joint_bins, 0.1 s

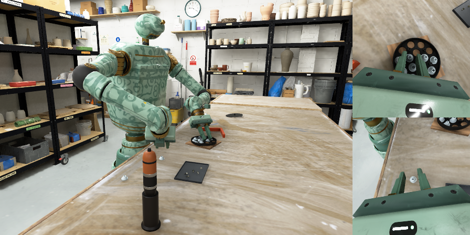R joints 85 65 -102 87 -76 90 -140, 412 -307 61, -35 61 -71, 87 50 0, 32. L joints 56 25 -82 110 34 -75 -104, 485 -19 27, 58 -40 -71, -57 -82 0, 25. Torso joints 268. Base. Camera 919 -1040 385, -50 83 -23, 86 52 0

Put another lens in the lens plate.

128 128 128 128 128 128 128 74 129 128 128 128 129 127 128 57 128 128 128 128
